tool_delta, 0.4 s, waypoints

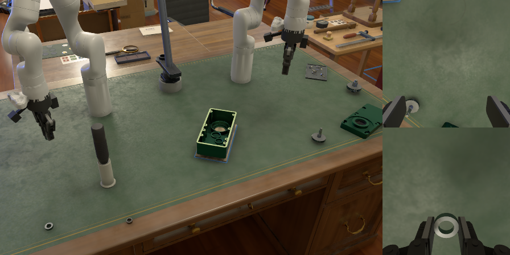R -477 726 941, -1 100 0, -69 0 73, 27. L 348 604 1177, -1 100 1, 31 -1 95, 85. Camera 829, 0 60 80, 100 0 0

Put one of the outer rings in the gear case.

R403433465501499449474 L500500500500500500500
